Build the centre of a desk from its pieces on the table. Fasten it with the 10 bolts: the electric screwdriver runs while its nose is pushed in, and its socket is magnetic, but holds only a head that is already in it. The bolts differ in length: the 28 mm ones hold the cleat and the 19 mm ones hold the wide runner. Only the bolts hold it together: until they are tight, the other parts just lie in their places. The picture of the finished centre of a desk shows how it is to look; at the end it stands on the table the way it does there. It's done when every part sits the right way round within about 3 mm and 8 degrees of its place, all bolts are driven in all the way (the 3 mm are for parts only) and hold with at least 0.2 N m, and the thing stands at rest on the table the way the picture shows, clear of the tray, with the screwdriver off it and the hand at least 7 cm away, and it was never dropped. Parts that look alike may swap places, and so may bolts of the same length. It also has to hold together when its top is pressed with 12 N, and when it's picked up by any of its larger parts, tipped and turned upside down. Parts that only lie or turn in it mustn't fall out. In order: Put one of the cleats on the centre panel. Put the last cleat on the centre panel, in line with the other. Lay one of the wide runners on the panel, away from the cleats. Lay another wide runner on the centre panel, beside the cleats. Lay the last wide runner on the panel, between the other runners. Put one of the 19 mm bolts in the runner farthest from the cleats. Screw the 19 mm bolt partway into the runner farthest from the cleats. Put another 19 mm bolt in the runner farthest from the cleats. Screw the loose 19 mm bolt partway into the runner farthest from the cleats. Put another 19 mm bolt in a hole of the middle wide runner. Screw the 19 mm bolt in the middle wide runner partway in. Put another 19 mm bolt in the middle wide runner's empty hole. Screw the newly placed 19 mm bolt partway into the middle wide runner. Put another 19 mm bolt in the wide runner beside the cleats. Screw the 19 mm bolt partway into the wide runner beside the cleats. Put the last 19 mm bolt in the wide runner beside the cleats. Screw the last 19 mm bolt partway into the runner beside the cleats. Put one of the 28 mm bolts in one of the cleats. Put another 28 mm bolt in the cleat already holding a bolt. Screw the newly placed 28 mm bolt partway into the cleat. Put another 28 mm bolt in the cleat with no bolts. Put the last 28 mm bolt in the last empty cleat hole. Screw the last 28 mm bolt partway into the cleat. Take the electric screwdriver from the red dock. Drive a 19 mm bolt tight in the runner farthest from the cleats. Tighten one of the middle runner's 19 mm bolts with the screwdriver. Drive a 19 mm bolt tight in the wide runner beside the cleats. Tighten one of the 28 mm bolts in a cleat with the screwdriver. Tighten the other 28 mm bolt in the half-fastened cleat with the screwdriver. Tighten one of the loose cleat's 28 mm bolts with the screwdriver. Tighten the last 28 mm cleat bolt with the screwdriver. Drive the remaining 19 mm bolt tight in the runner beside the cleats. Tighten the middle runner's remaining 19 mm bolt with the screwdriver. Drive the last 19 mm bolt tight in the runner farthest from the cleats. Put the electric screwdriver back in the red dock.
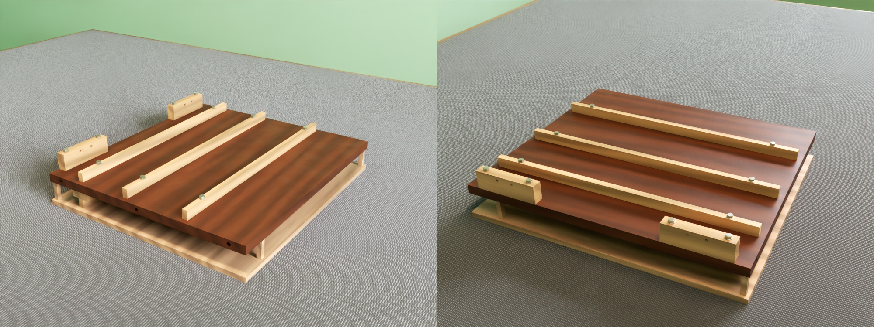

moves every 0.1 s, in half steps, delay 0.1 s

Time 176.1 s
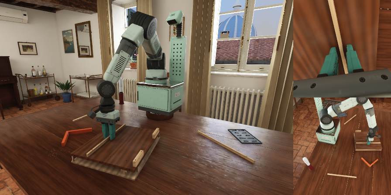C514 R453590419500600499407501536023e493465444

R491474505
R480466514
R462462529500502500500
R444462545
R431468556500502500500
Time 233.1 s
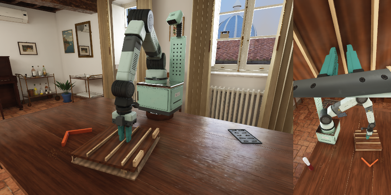C514 R472589412500600501593501464023e490460447

R515472501499494498500
R534468500498488494500
R557464498498480490500
R580468497498472488500
R596476500497466486489
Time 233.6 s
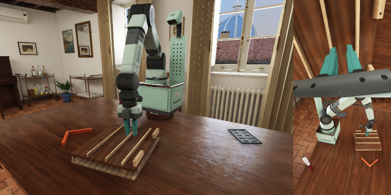C514 R482581411505600499597495476023e492453451

R604482503496462484500
R607484506494462483500
R606484509492464484500
R604486510492464484500
R601490513492464484500
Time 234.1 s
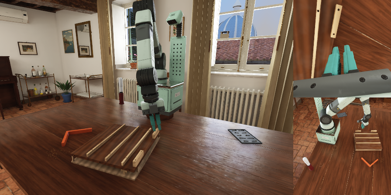C514 R510576413519598498598482510012e495448454

R606490515489464483500
R603492519489466483500
R603496523487466483500
R604498525485464484500
R602502527485464484500
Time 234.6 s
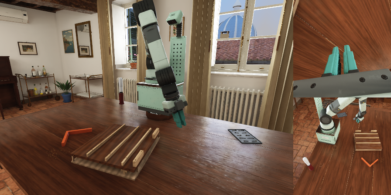C514 R539575417534594496585471544012e495449454

R601504528484466485500
R601506530484468485500
R600508533484468485500
R600512537481468484500
R596514538479468484500
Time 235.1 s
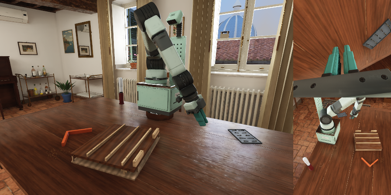C514 R566576425548588495562470573012e498455448

R597516542479468484500
R595518543479470484500
R591520542477472485500
R592524546475472486500
R588524546475472486500
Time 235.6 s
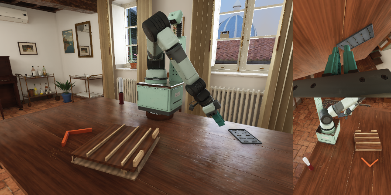C514 R593581436561579493534481592012e508467440

R584526547478474487500e559554482
R579528545479478489500
R568532538481482490500
R552536525486486492500
R535536514492492495500
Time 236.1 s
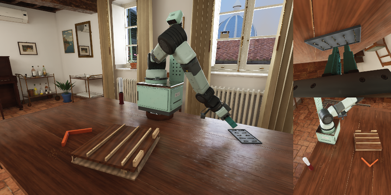C514 R614589447570571493513498599012e525481436

R521532505
R511522500
R506512498
hold
hold
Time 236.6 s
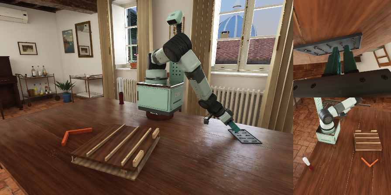C514 R618596448571570492510500599012e531489435

R500500500
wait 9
R500502500
R500504500
R501504502
R501504502
R500504500
R500504500
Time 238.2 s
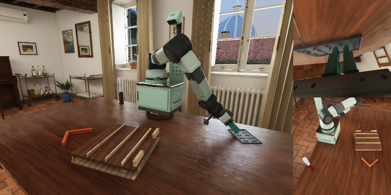C514 R618596449571570492510500599012e531490435

R500504500
hold
R500504500
hold
R500504500
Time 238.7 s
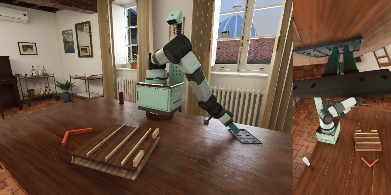C514 R618597448571570492510500599012e531491434

R500504500
R501504502
hold
hold
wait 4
Re530480510
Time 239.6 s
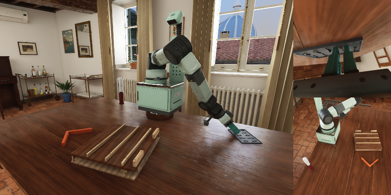C514 R619598448572569492510500599012e531492434

hold
R498504501501500502497
hold
hold
R500504500500500500497
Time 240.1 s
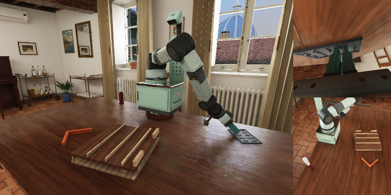C514 R619598448571570492511500599009e534489436

hold
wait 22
R500500500
R500496500
R494482496501500502500
R485470489502500506500
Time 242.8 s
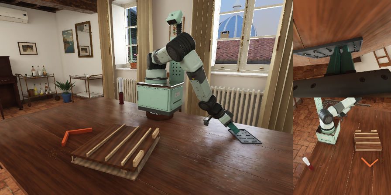C514 R618598448572569492511500599006e534489436

R469464473504500509500
R449462462506500515500
R432466451508502521500
R420470443507502523500
R415474440507502523500
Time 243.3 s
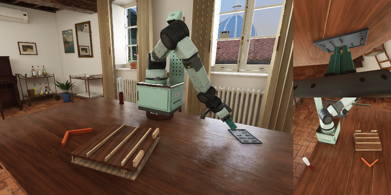C514 R607588441563577495512497599006e526474438

R413476441509502524500
R413478445509502524500
R413480445507502523500
R410482449507502523500
R405482448507502525500
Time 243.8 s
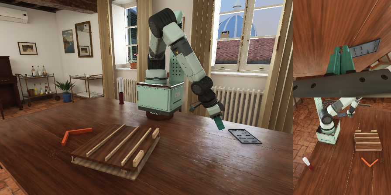C514 R583582425545589500515492599006e514462443

R407482452507502525500
R405482453507502523500
R404484455507502523500
R398486457505504526500
R399486459505504526500
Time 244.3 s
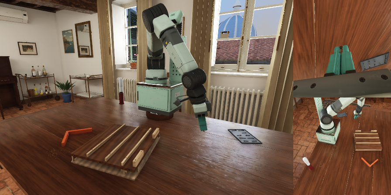C514 R557577413524597506519489598006e506457446

R401488459505502524500
R397490460505502524500
R397494464505502524500
R397496466505502524500
R399496470505504524500
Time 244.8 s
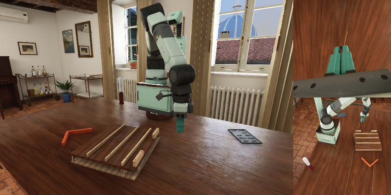C514 R528574402502599511524489596006e503456447

R396498473503504525500
R392500475503502525500
R393502478505502524500
R390502480503502525500
R392502481503502525500
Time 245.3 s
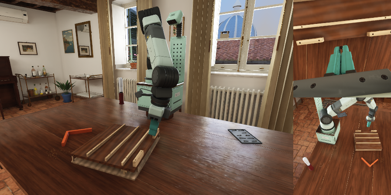C514 R499573395480597516529490595006e501460445

R390504482503504525500
R394504485501502525500
R393506489501502525500
R391506490501502525500
R392508492503502525500
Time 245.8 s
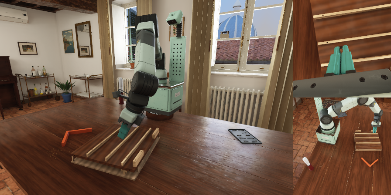C514 R469574391459589519533495594006e497468441

R406512495502502523500
R418520497501502519500
R444526498499500513500
R466532500
R487528499
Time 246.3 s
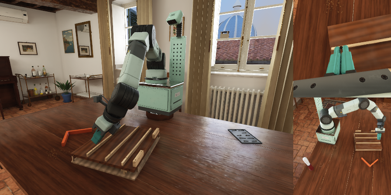C514 R446579391444580521536500593006e493478438

R496524500501500502500
R500516500
R502510499
hold
R501504502
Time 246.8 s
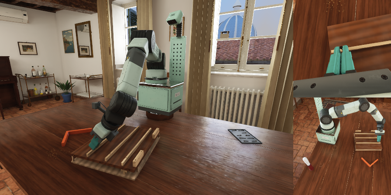C514 R444584391443579522536500593006e493483437

hold
hold
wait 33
R502498499
R504496499
hold
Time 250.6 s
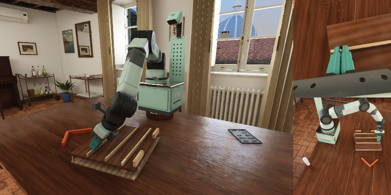C514 R444584391443579521535500594006e493483437

hold
hold
hold
hold
hold
hold
R498500501
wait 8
R498504501
R498506501
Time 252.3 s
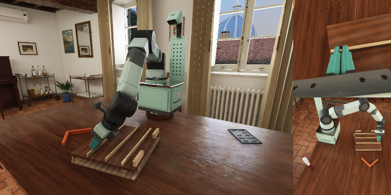C514 R444584391443579521535500593006e493483437

R500506500
R500506500
R500506500
R500506500
R500506500
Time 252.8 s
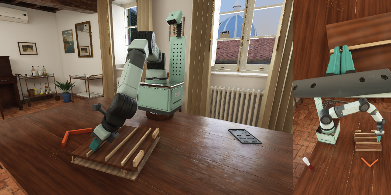C514 R444586391443579521535500593006e493484436

R500506500
R500506500
R500506500
hold
hold
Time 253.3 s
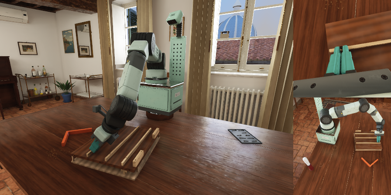C514 R444587391443579521535500593006e493485436

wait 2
Re508500499
hold
R502500499
R502500499
hold
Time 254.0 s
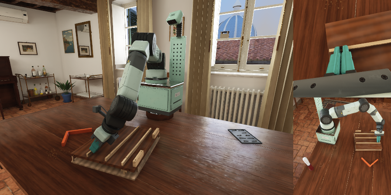C514 R444587391443579521536500593006e494485436

hold
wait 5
R500502500
hold
R500504500
hold
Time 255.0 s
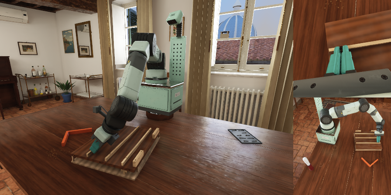C514 R444588391443579521535500593006e494486436

R500504500
hold
R502504499
hold
hold
hold
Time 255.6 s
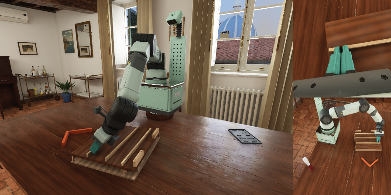C514 R444588391442579522536500593006e494486435

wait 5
R501502497
hold
hold
R499502498
R500502500
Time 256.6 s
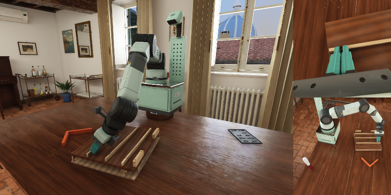C514 R444588390443579522536500593006e494487435

hold
R501502502
R501502504
hold
hold
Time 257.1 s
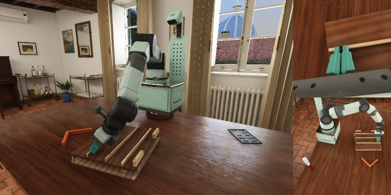C514 R444588391443579521535500594006e494486435

R503502501
hold
hold
R502502499
R503502497
hold
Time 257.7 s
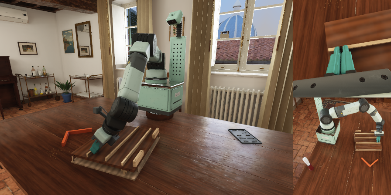C514 R444589391443579521535500594006e494486435

R501502497
hold
R500500500
hold
hold
